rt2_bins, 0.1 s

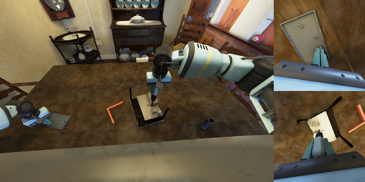R 469 -131 236, 1 -1 -100, 0 100 -1, 33. L 415 579 15, 0 0 -100, -70 71 0, 1. Base. Camera 140 -5 633, 64 -4 -76, -6 -100 0

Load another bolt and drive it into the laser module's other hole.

0 128 128 128 128 128 128 203 128 128 128 128 128 128 255 128 128 128
